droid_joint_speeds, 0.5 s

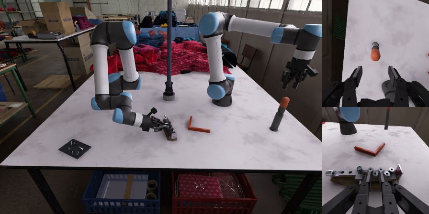R joints 5 26 125 130 26 67, 457 -33 65, -24 88 -41, 96 26 0, 18. L joints -54 -15 110 96 90 -39, 394 647 294, 0 0 -100, 26 -97 0, 60. Camera 1267 -17 686, -85 -3 -52, -3 100 -1

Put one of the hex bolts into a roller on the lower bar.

[-0.22, -0.28, -0.09, -0.41, 0.41, -0.91, 0.82, 0.00, 0.00, 0.00, 0.00, 0.00, 0.00, 0.29]
